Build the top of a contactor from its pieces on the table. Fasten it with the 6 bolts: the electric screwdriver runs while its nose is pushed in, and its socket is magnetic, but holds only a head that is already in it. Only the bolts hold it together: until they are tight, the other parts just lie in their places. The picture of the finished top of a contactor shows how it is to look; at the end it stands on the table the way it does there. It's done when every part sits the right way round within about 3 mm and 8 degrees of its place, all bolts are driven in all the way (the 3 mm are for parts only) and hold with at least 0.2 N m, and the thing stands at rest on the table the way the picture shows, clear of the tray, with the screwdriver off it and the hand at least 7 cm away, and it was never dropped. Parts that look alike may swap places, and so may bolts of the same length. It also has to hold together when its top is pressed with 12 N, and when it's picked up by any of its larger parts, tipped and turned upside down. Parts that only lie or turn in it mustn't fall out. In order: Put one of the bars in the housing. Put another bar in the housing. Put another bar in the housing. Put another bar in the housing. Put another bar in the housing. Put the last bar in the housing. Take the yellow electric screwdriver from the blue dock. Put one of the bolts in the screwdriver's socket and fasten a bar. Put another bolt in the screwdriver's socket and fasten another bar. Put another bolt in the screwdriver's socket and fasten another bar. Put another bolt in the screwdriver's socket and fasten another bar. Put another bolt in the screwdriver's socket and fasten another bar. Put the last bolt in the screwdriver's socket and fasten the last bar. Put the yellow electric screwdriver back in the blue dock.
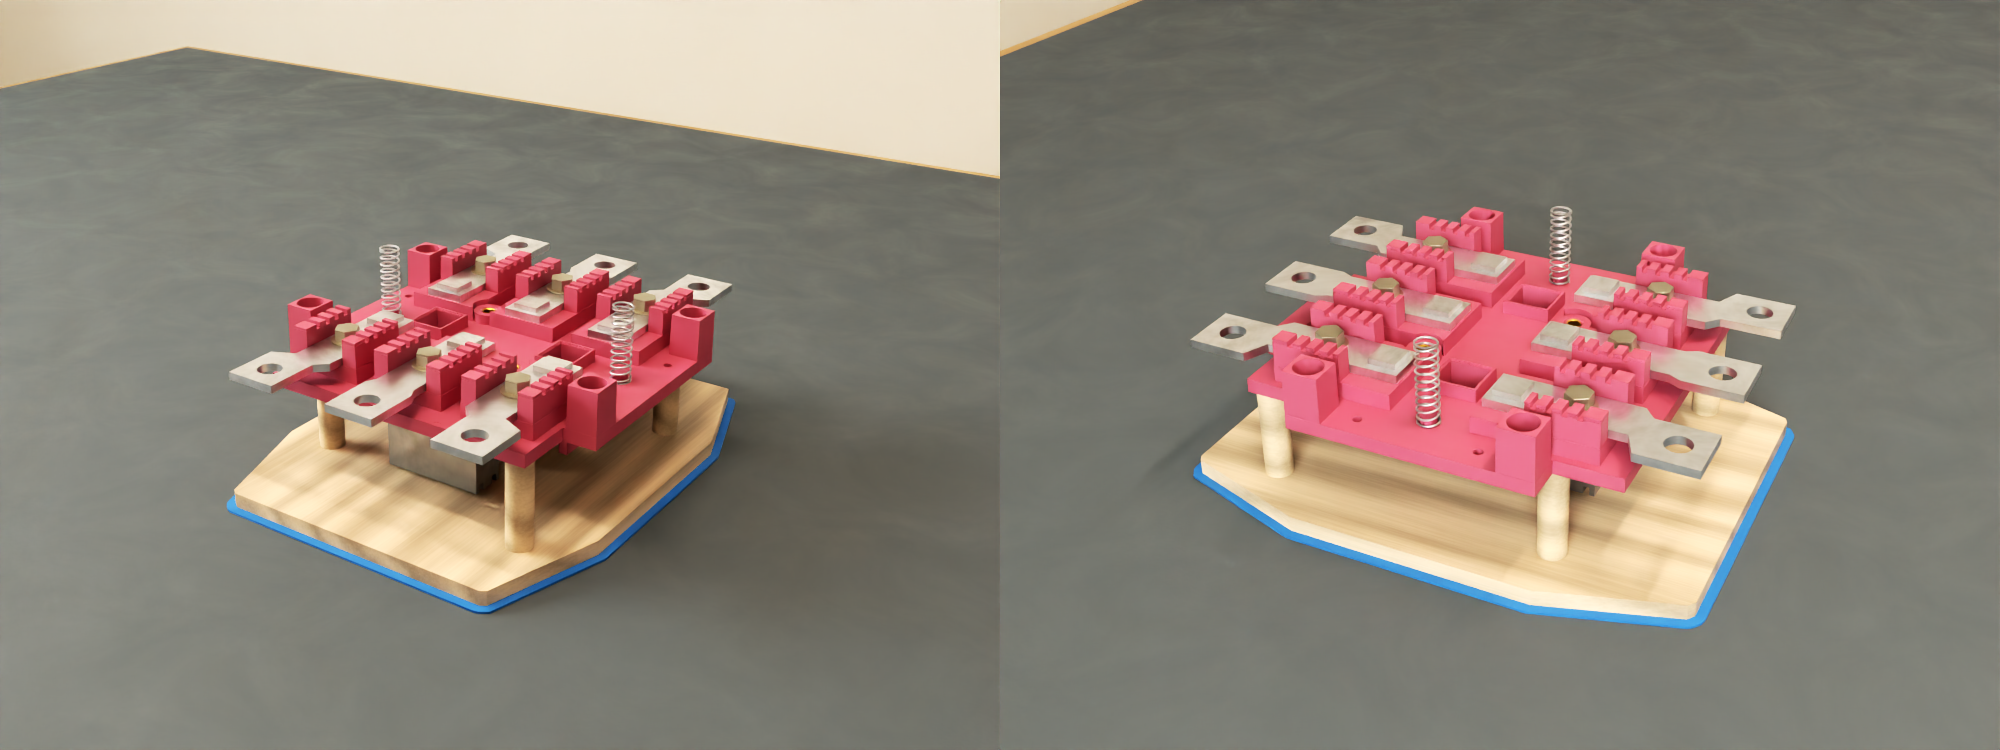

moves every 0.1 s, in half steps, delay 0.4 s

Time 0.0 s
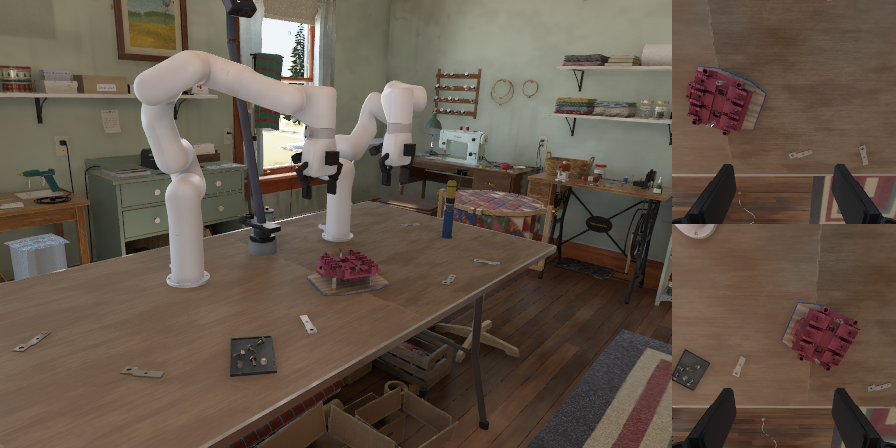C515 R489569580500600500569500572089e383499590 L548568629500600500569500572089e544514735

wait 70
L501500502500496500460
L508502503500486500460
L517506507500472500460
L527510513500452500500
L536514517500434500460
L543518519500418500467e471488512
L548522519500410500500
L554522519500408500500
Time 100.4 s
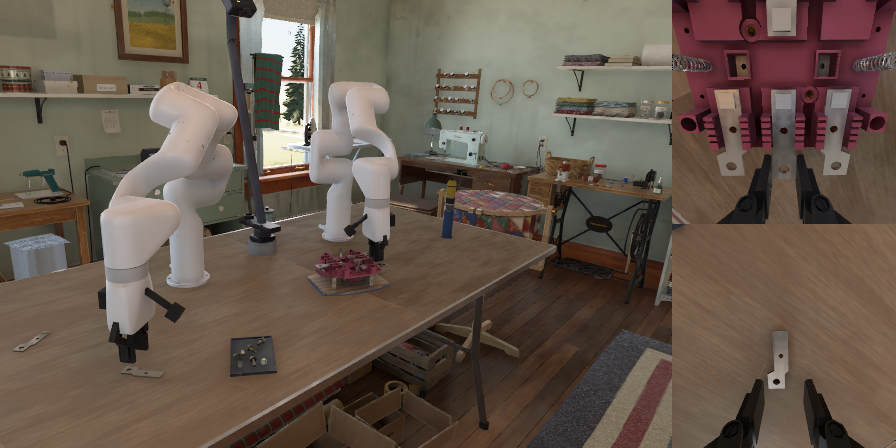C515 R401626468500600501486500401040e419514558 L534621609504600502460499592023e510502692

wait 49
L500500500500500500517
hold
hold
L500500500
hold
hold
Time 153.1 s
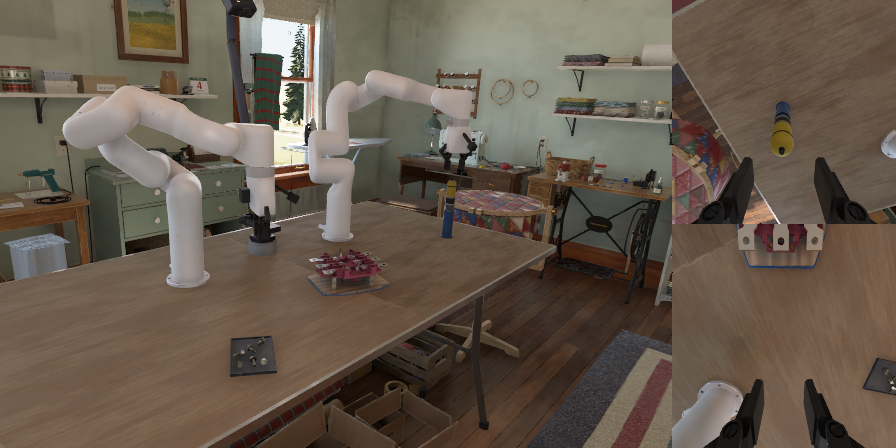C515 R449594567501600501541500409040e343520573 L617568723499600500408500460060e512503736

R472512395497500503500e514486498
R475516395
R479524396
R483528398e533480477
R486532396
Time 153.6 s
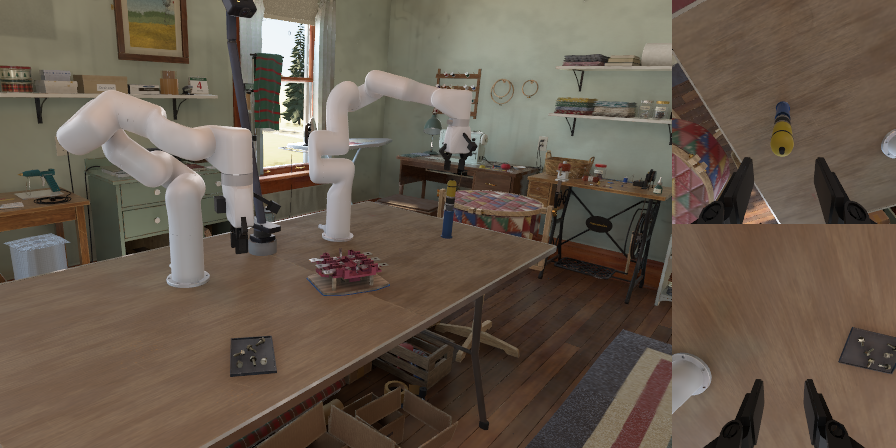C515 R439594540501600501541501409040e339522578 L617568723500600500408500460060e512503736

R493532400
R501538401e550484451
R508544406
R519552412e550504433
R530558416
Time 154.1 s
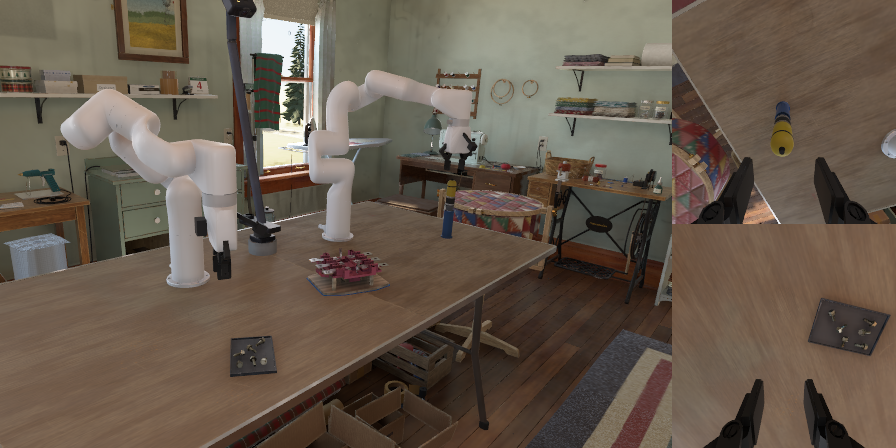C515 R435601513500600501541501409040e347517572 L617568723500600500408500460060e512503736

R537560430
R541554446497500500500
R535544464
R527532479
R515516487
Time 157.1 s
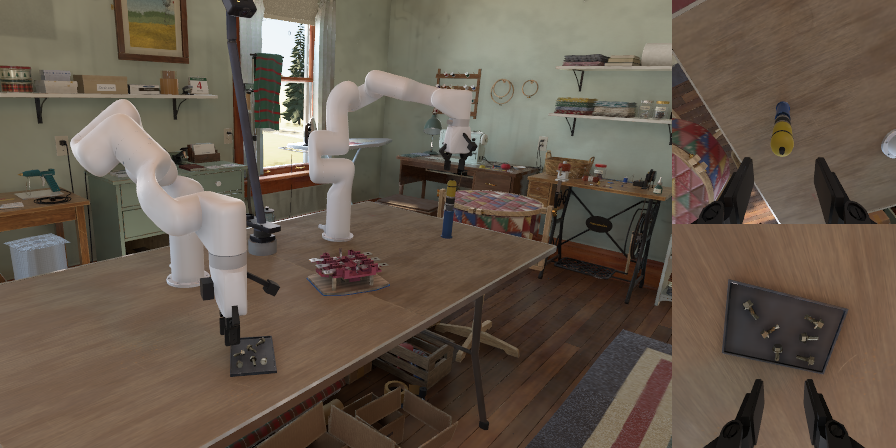C515 R446624483500600500542500409040e367523543 L617568723500600500408500460060e512503736

R556484454496412498500 L498552504500500497500
R559488473496412498500 L500548503
R547496493494412500500 L500546503
R538506525494410500500 L499544498
R518516548493410498500 L500536497
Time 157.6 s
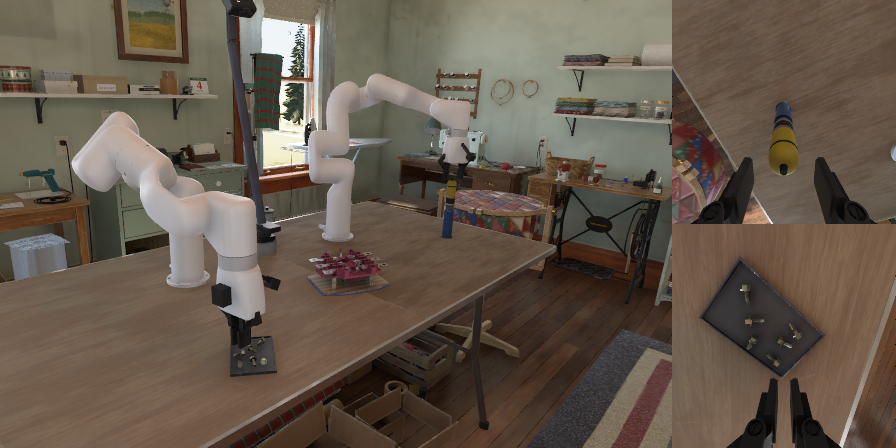C515 R455621473502600499584498445012e371531535 L617579725499600500409499459060e512503737

R492522558492410499500 L502526499
R476524564493414501500 L503514500
R474526565493418501500
R473528558494428500500 L500502500500500500460
R479522542497450500500 L500500500
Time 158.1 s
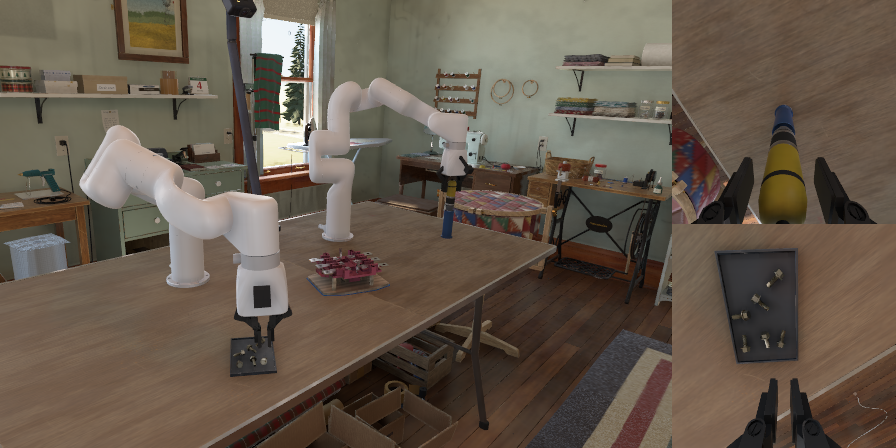C515 R466621474505600497597496523012e373538530 L617591725500600500409500459060e514503736

R490510525497472500500 L500500500
R495506512498486501500
hold
hold
hold
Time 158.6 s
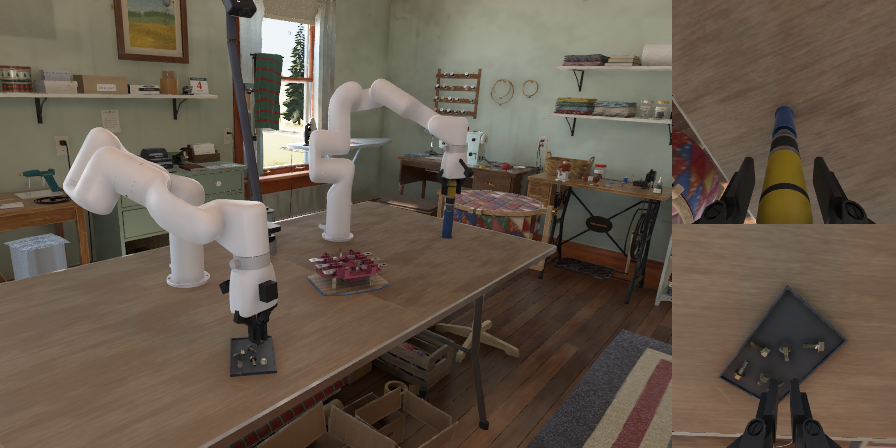C515 R460627489507600495561499579012e360540534 L617593725500600500409500459054e515503736

hold
hold
hold
hold
hold
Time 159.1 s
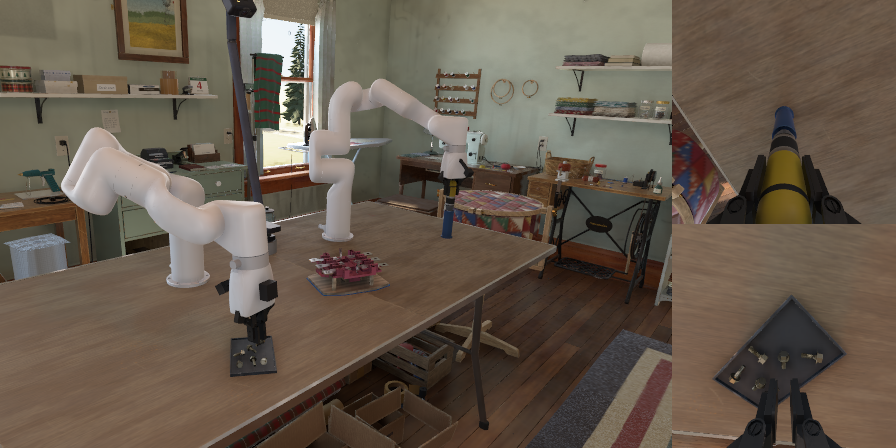C515 R459628491507600495556500583012e360540534 L617593725500600500409500459035e515503736

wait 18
L500498500
R500502500 L500488500
R500506500 L500474500
R498514501 L502452499
R497518503 L502434499
R497518503 L502424499
R498516501 L500424497
R501516502 L502424499
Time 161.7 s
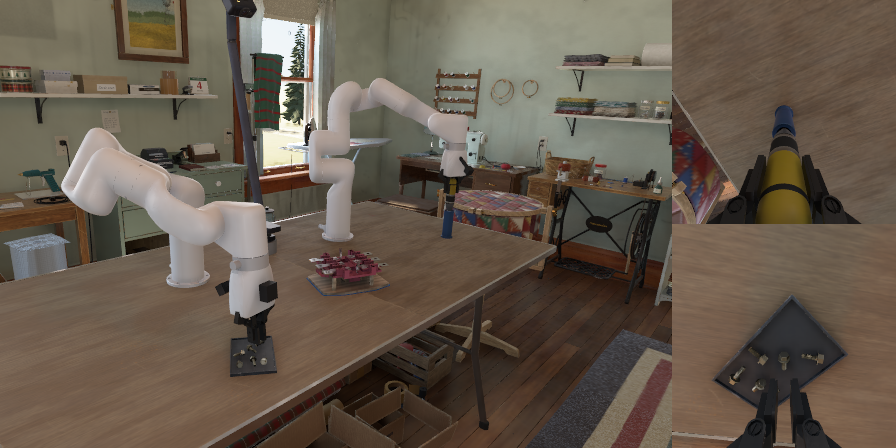C515 R459628490507600495557500582012e360540534 L617590725500600500409500459035e514503736

R501516502 L502426499
R500516500 L500430500
R499514498 L496432493
R500508500 L484440482
R500504500 L472450468e485504516
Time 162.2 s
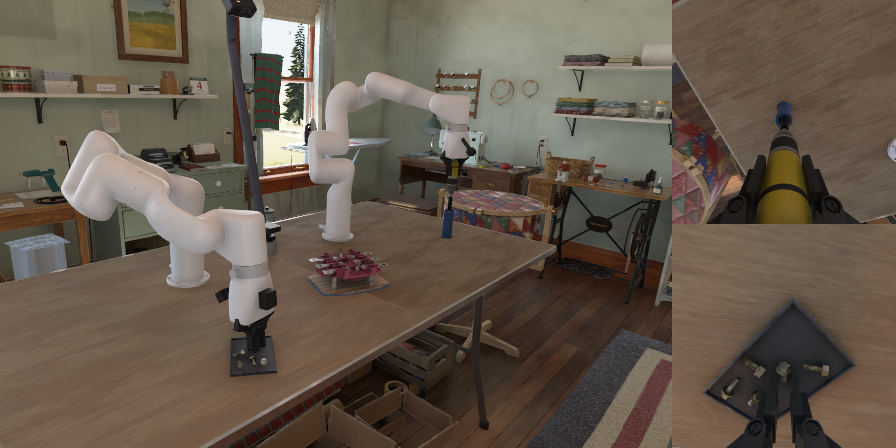C515 R459633491507600495556500583012e360542533 L617571725500600500409501458035e511503737

L457462450
R500502500500500500488 L442470434
R500500500 L430478423
L426486424
L425490420
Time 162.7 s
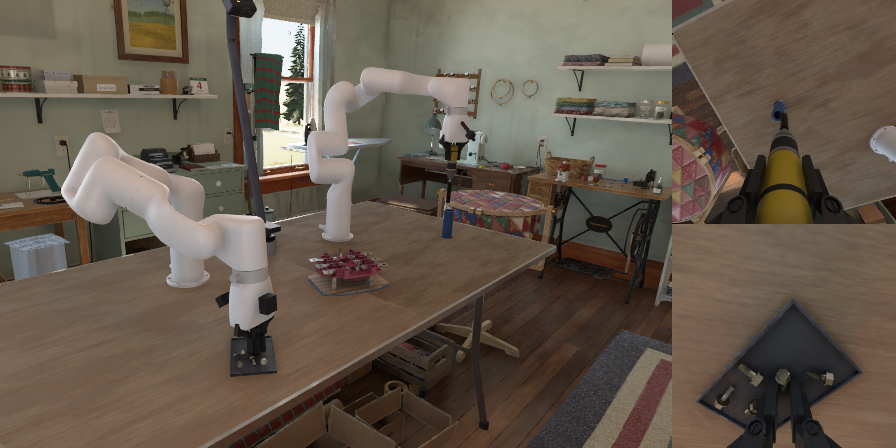C515 R458636491507600495557500582012e360543532 L613556720501600500409501458035e509503738

L427494415e480512520
L428496414
L428498417501502502500
L426500418
L425502417
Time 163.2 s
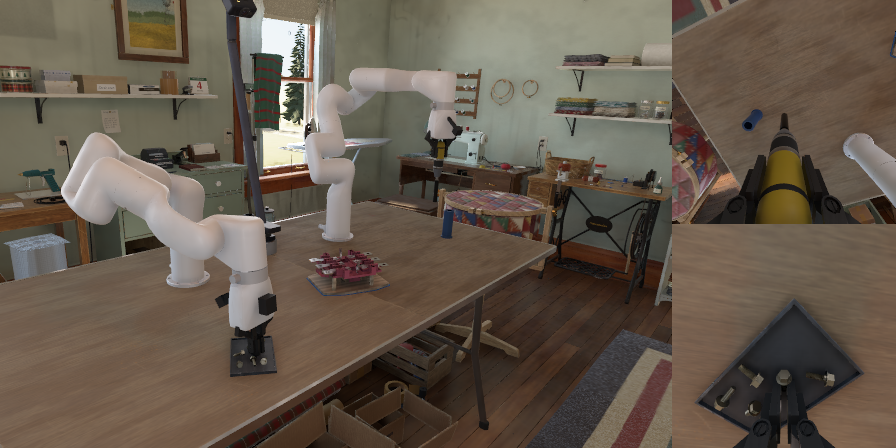C515 R458636491507600495556500583005e360543532 L595552700501600500409501458035e500506744

L428502417
L431500417e506498498
L430502420
L429502418
L429504421
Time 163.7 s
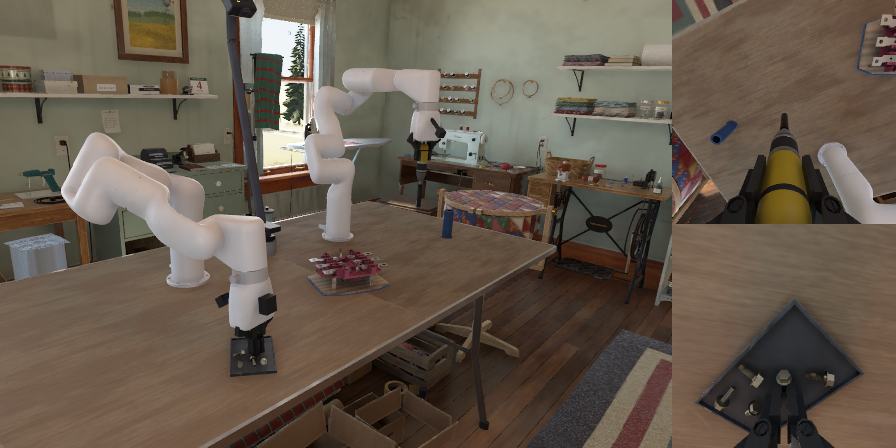C515 R458636491507600495556500583005e360543532 L575553678501600501409501459035e497508746

L426502418
L426502421
L425502420
L425502420
L425500417
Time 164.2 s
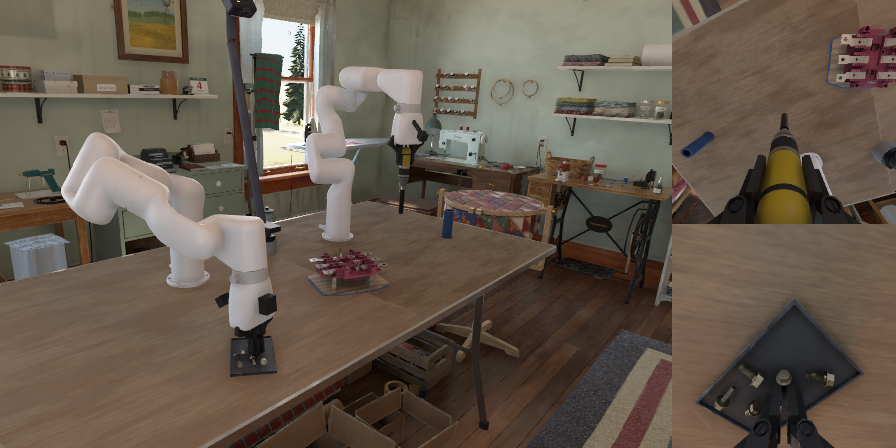C515 R458636491507600495557500583005e360543532 L557554657500600501409501459035e498506744

L425502417
L425502417
L429504418500500500500
L429500418
L425502417
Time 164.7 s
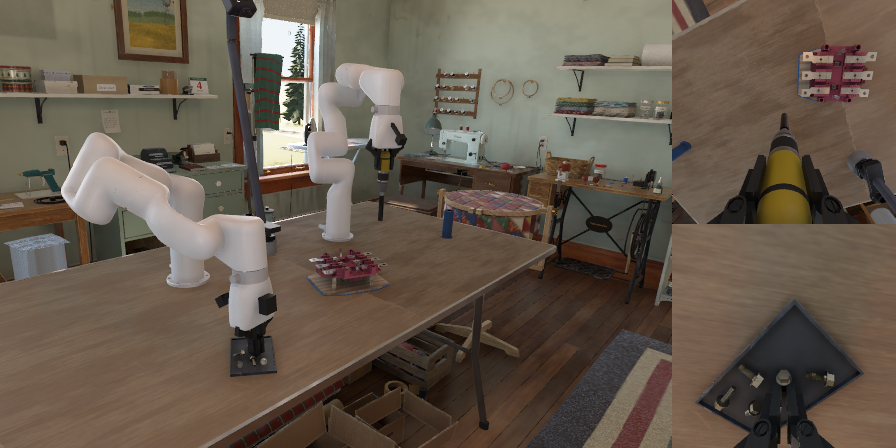C515 R458636491507600495557500583005e360543532 L537555635500600501409501459035e500503735

L427502415
L431504417
L432504416
L432502419
L428502417
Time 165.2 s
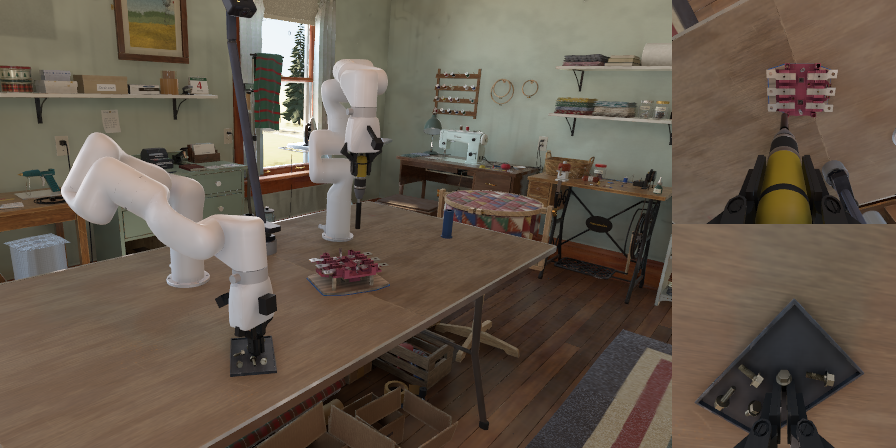C515 R458636491507600495556500583005e360543532 L517556613500600501409501459035e503499719

L429502421500500500500
L427500423
L432496422
L437496428
L452498441
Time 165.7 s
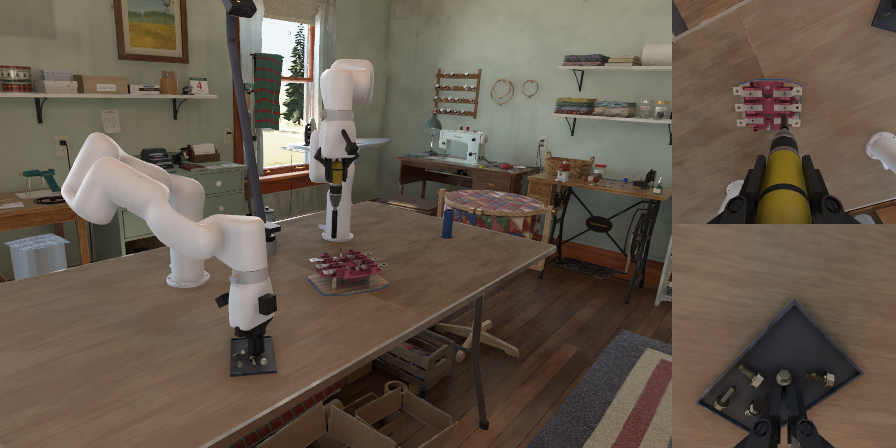C515 R458636491507600495557500583005e360543532 L498558591500600501409501459035e505500699

L469500464
L487498482
hold
hold
L500496500
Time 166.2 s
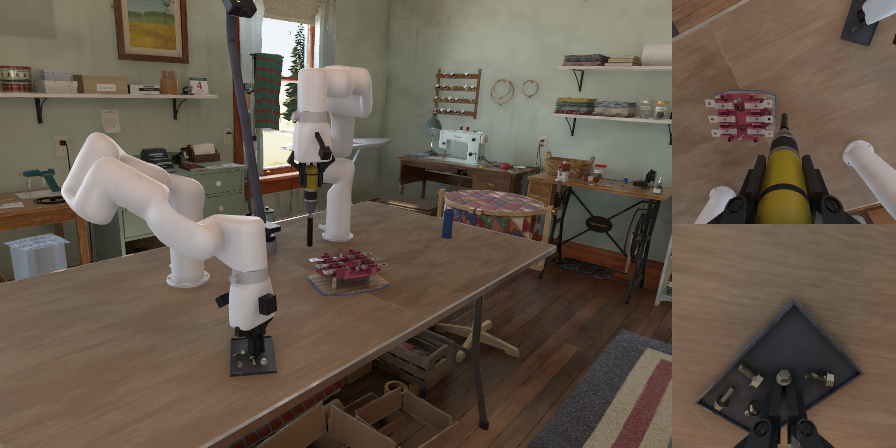C515 R458636491507600495556500583005e360543532 L483558573501600502409501459035e503508677

hold
hold
hold
hold
hold
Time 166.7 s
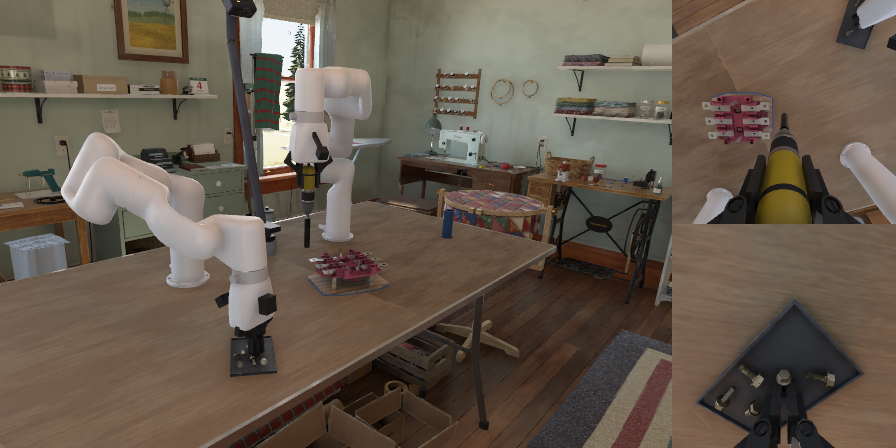C515 R458636491507600495557500582005e360543532 L482558572500600501409501459035e503509674

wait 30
R500496500
R500490503
R495478504
R492468507
R481454511
R467444520
R452440531
R442440543
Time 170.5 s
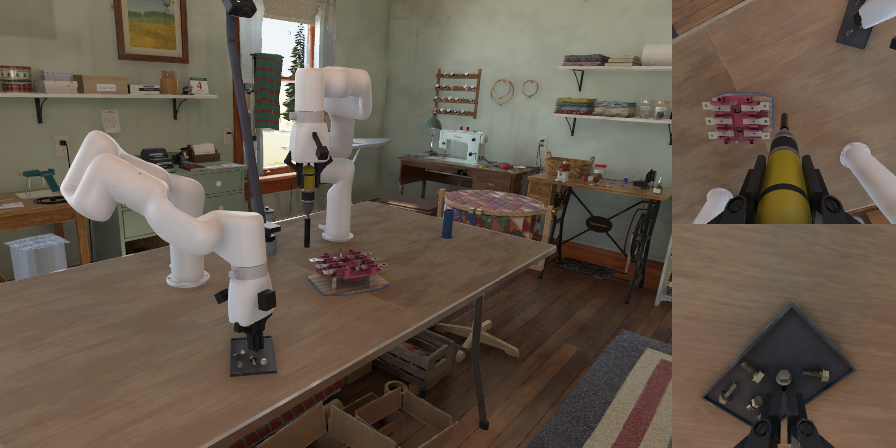C515 R458633491507600495557500583005e359542533 L482558572500600501409501459035e503509674

R434440549
R434442555503500500500
R438442559e438502578
R443442565506502500500
R455440571513508499500
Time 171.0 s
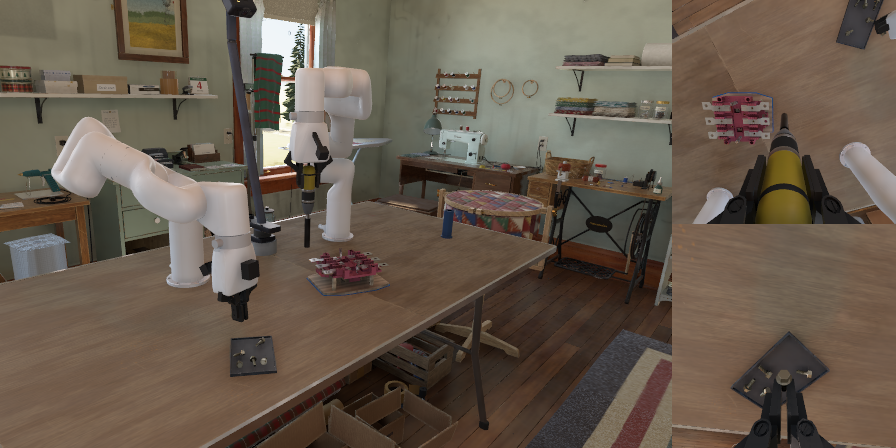C515 R447618499508600494557501582005e349535545 L482558572500600501409501459035e503509674

R471438573521514497500
R493440577533522495500
R516448576543528495500
R546460571551534495500e521492466
R571476566557538495500
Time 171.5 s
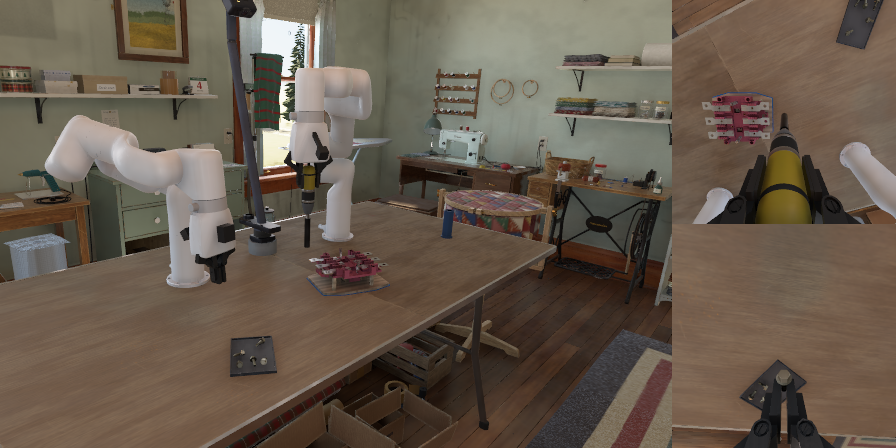C515 R432602516509600499560496580005e334535565 L482558572500600501409501459035e503509674

R587496560559536501500
R594506551559536504500 L500498500
R596520544561534506500
R594532541560534508500
R585544540559530513500e558532418
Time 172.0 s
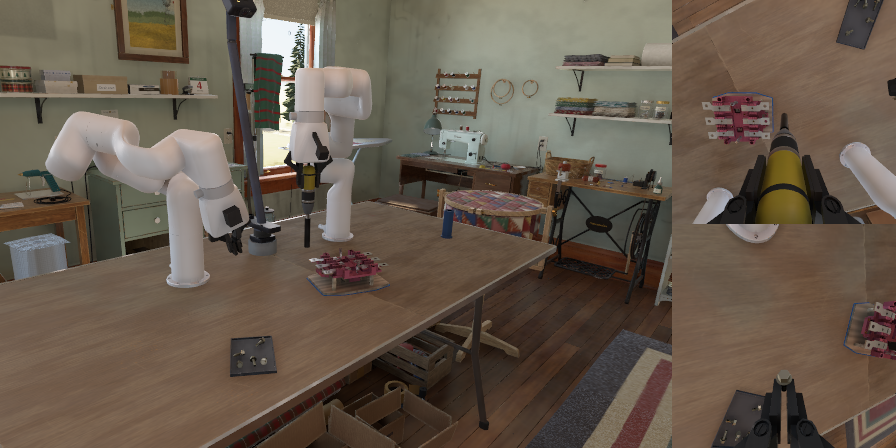C515 R442592534517592534578466552005e335534564 L482558572500600501409501459035e503509674

R583552544561528516500
R573556548561526518500
R564556556557520520500
R554550562547516517500
R544540565536512514500
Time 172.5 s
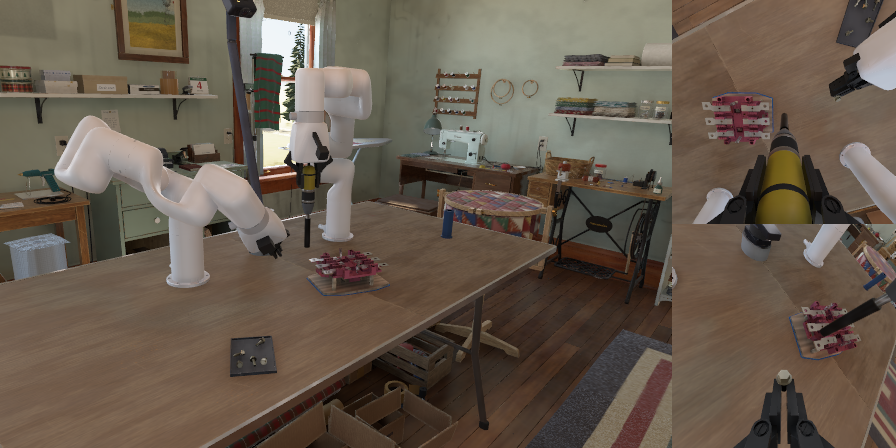C515 R465599546524566571591459507005e352534544 L482558572500600501409501459035e503509674

R532526565525508510500
R520514554512504505500
R512506538507502502500
R505502524
R502500509500502500500
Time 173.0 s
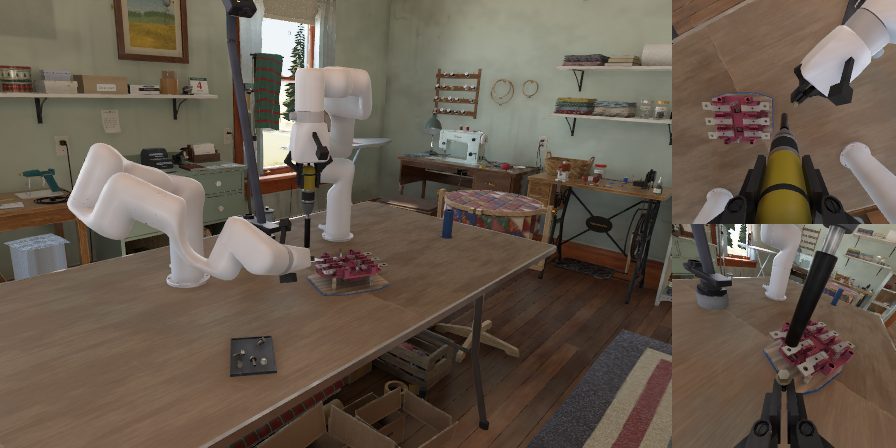C515 R479611562528535590595476479005e364549528 L482558572500600501409501459035e503509674

R500500506
hold
hold
hold
hold
